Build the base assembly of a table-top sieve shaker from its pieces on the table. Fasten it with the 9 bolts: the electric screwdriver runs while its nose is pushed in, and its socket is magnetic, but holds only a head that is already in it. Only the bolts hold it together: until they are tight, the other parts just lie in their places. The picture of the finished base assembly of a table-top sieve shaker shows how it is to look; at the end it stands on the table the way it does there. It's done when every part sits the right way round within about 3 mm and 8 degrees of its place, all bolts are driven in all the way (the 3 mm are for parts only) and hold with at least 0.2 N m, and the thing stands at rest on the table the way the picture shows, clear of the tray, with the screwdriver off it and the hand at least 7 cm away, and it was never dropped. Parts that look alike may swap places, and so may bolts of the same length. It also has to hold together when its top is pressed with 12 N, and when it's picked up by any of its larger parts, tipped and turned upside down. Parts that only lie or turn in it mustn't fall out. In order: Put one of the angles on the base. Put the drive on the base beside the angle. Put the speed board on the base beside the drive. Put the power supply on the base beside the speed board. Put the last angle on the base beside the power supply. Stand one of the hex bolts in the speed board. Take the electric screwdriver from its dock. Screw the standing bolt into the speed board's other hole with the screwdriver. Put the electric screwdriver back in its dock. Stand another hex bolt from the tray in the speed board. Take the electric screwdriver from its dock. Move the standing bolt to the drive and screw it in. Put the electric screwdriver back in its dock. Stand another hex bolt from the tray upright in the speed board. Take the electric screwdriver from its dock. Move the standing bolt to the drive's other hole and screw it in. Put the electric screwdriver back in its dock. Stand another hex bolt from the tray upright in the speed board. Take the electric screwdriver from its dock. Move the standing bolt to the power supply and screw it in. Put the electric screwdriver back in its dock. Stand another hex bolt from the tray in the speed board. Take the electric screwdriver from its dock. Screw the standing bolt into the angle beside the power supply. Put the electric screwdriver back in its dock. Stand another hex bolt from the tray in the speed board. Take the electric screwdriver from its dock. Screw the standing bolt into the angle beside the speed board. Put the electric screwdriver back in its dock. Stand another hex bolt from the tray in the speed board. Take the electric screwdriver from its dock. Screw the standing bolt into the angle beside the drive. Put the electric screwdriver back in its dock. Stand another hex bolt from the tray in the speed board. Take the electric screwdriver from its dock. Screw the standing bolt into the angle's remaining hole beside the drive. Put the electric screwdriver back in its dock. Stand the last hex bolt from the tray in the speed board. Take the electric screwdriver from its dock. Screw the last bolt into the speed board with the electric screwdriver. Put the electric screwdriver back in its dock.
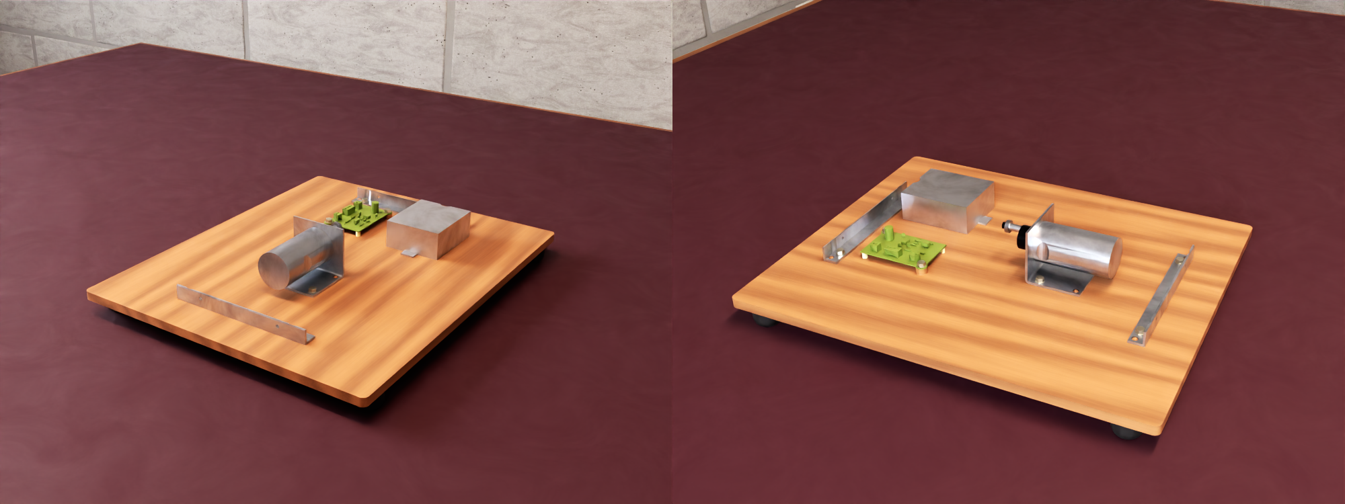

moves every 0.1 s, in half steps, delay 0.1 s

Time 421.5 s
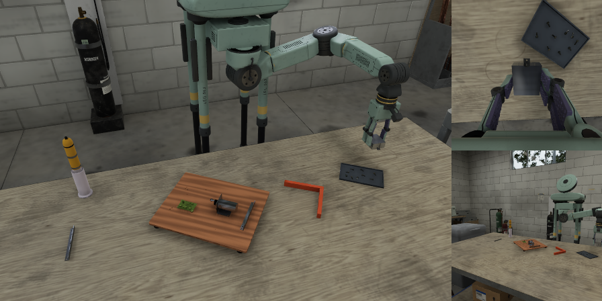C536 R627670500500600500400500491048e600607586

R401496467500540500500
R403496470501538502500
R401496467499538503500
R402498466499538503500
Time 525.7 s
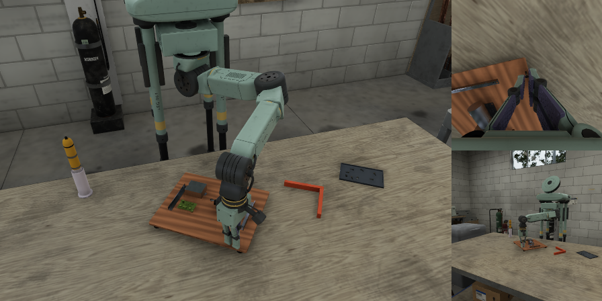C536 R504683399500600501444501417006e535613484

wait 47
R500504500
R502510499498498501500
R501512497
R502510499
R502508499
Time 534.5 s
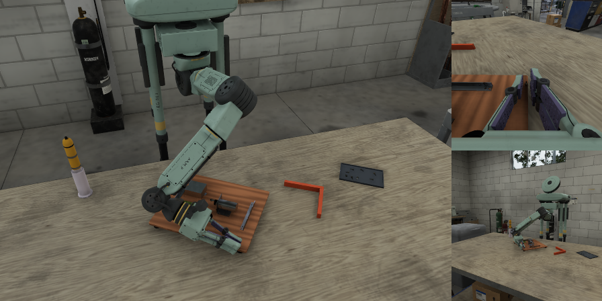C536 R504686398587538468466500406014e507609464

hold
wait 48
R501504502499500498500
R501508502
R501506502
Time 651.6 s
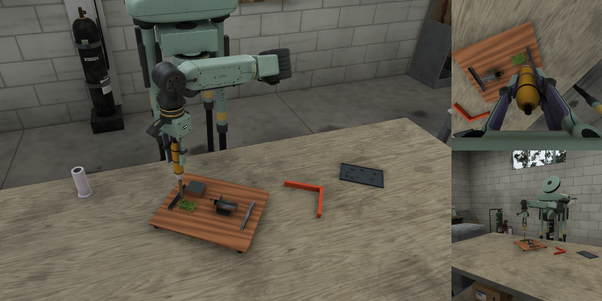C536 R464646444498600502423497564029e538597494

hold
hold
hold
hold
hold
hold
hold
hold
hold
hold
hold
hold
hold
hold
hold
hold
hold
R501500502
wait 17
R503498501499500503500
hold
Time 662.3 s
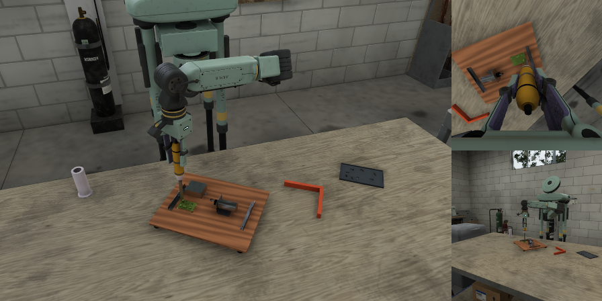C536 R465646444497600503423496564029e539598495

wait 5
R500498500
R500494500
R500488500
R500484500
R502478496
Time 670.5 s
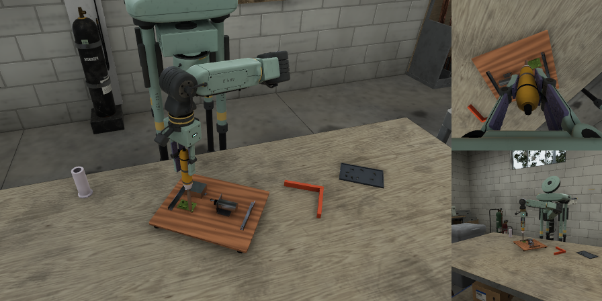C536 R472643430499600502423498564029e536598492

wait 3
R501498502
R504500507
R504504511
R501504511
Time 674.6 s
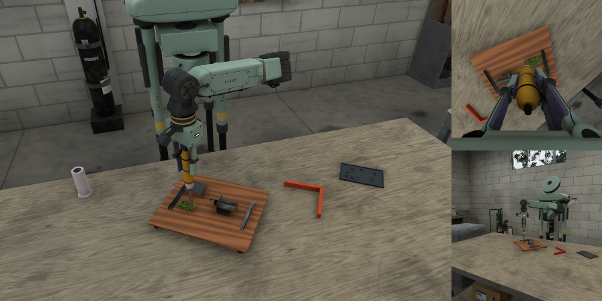C536 R473645433499600501423498564029e538599494

R501498497
R499494498
R499490498
R498488497
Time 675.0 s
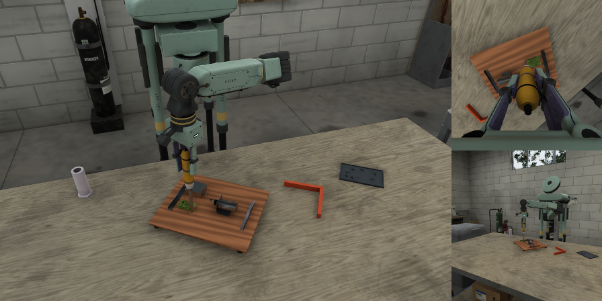C536 R473644433499600502423498564029e538598493

R496492493
R495496491
R496496489
hold
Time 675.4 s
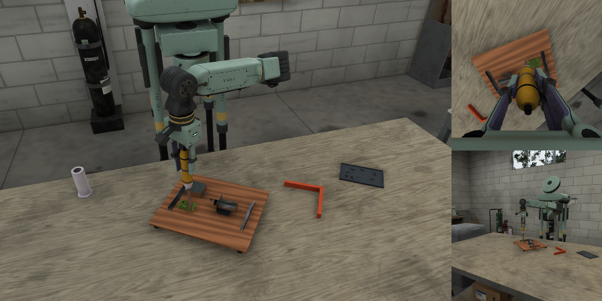C536 R472643431499600502423498564029e536598492

R498498497
R500498500
hold
hold
hold
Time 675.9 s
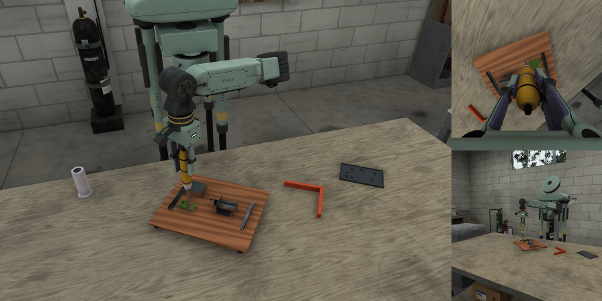C536 R472643430499600502423498564029e536598492

hold
hold
hold
hold
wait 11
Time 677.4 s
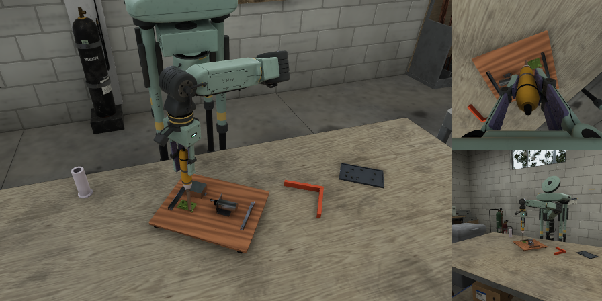C536 R472643430499600502423498564029e536598492

hold
hold
hold
hold
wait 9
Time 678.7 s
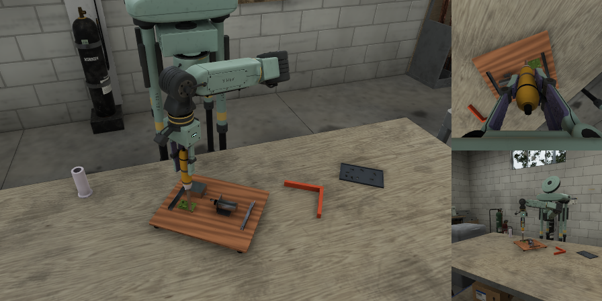C536 R472643430499600502423498564029e536598492

hold
hold
hold
hold
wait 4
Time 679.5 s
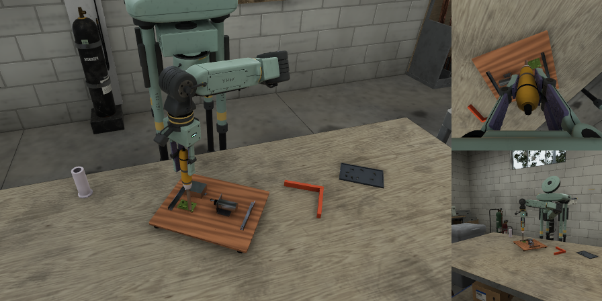C536 R472643430499600502423498564029e536598492

hold
hold
hold
hold
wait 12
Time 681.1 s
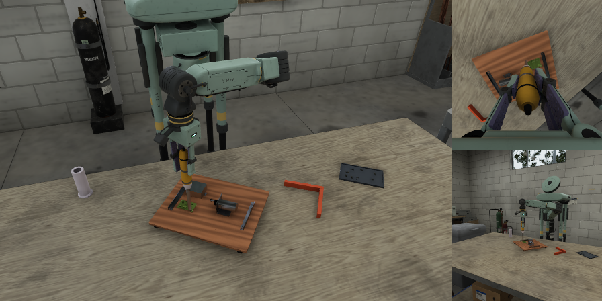C536 R472643430499600502423498564029e536598492

hold
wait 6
R502498503
R504502511
R505504513
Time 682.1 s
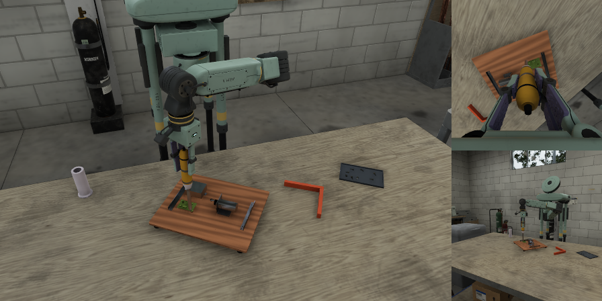C536 R472644431499600502423498564029e537598492

R503502510
R503502505
R502502503
hold
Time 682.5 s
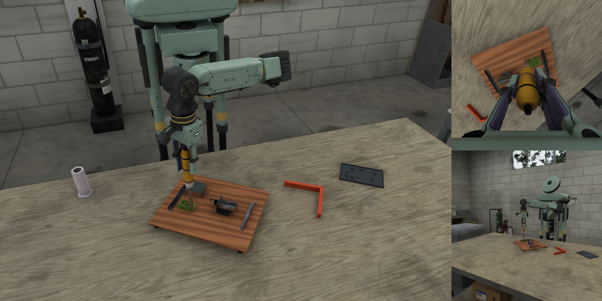C536 R473644433499600502423498564029e538598494

hold
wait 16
R503498501499500503500
hold
hold
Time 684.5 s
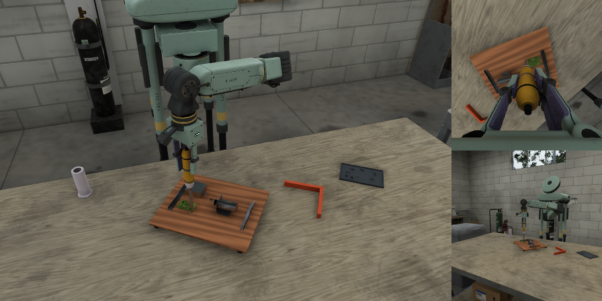C536 R473644433498600501423497564029e538599494

R500498500
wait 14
R502500499501500502500
hold
hold
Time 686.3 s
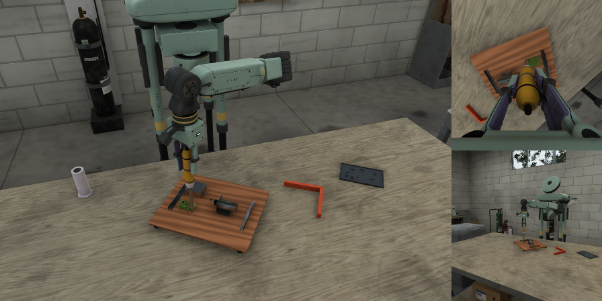C536 R474645433497600502423497564029e539599494

hold
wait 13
R500500500
R500502500
R500504500
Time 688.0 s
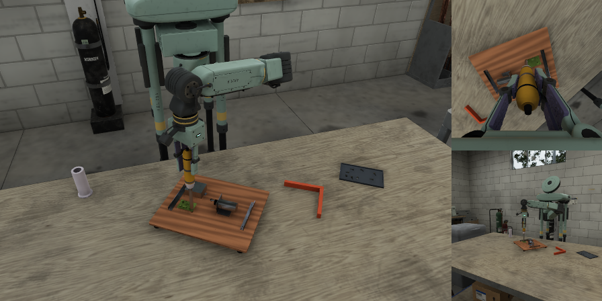C536 R474645433497600502423497564029e539599494

hold
R501502502
hold
R500500500
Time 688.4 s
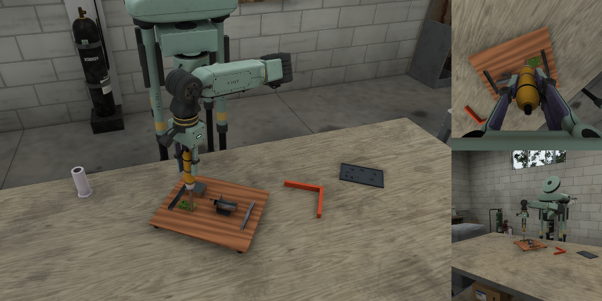C536 R474646433497600502423497564029e539600494

hold
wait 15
R497498499501500497500
R495498498
hold
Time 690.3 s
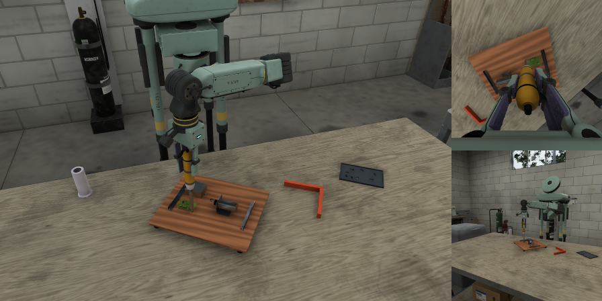C536 R473646433498600502423497564029e538599493

hold
hold
hold
hold
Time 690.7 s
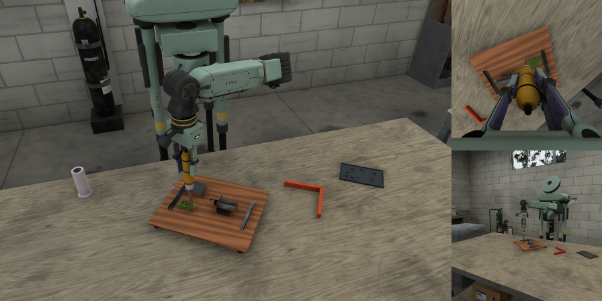C536 R473646432498600502423497564029e538599493

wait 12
R500500500
R499500498
hold
hold
hold
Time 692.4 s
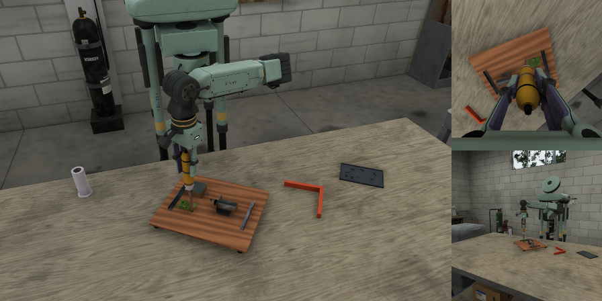C536 R473646432498600502423497564029e538599493

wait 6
R499494503
R499488503
R501480502
R498470504
R493460508
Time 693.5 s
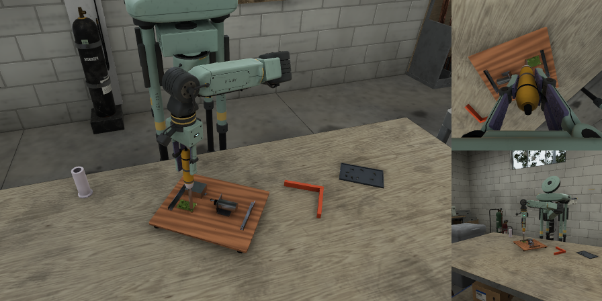C536 R473643433498600502423497564029e537597494

R482458517
R472464527
R463482537499500498500
R463504540
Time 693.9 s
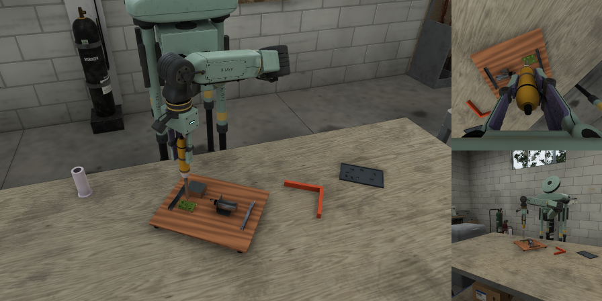C536 R468636437499600502423498564029e536593494

R469522534
R480532525
R488530516
R493520508
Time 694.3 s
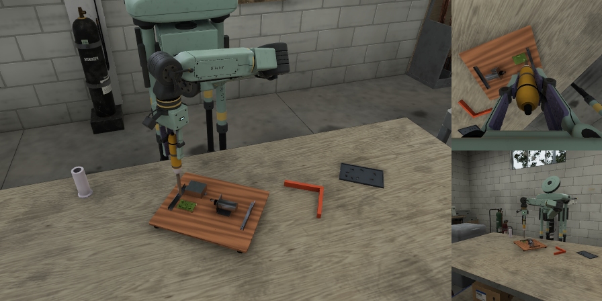C536 R462642444499600501423498564029e536594494

R497510502
hold
hold
hold
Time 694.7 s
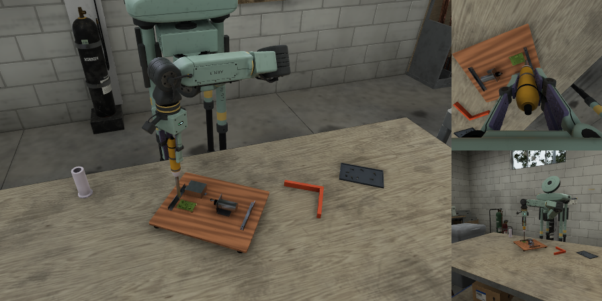C536 R462643445499600502423498564029e536594494

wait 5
R500500500
hold
hold
hold
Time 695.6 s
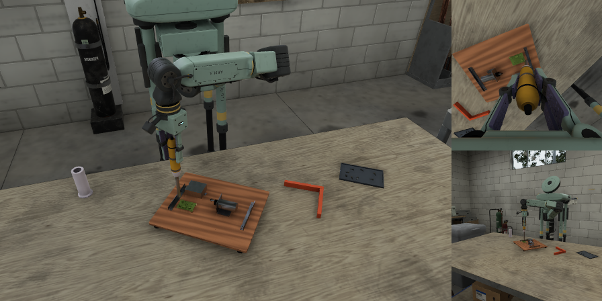C536 R462643445499600502423498564029e536595494

hold
hold
hold
hold
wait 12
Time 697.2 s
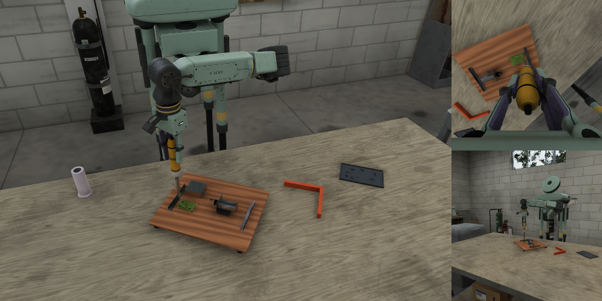C536 R462643445499600502423498564029e536595494

hold
hold
hold
hold
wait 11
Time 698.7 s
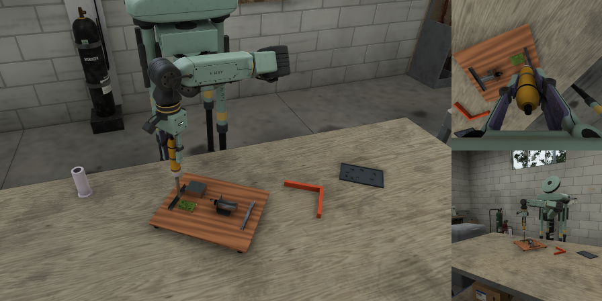C536 R462643445499600502423498564029e536595494

hold
hold
hold
hold
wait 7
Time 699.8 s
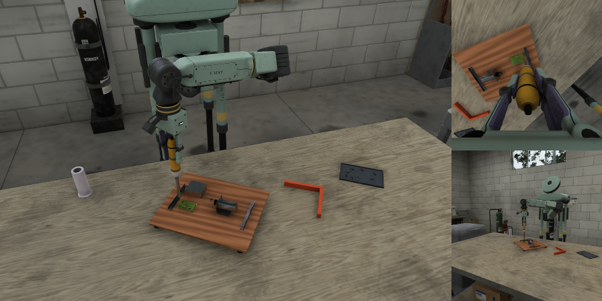C536 R462643445499600502423498564029e536595494

hold
hold
hold
hold
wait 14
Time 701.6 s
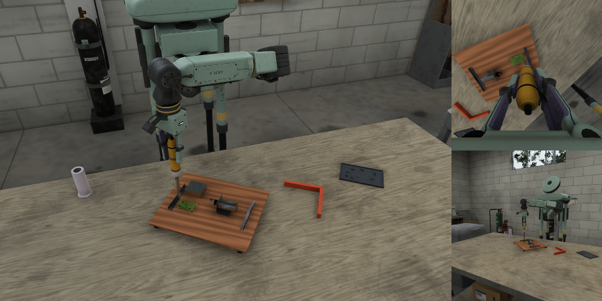C536 R462643445499600502423498564029e536595494

hold
hold
hold
hold
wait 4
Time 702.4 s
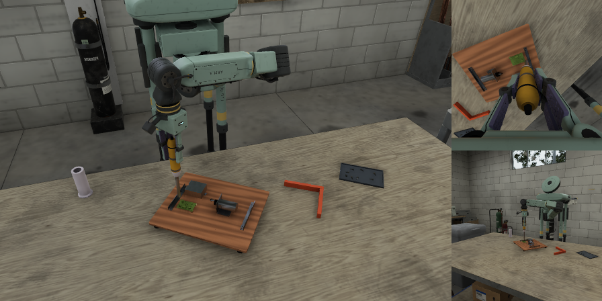C536 R462643445499600502423498564029e536595494

hold
hold
hold
hold
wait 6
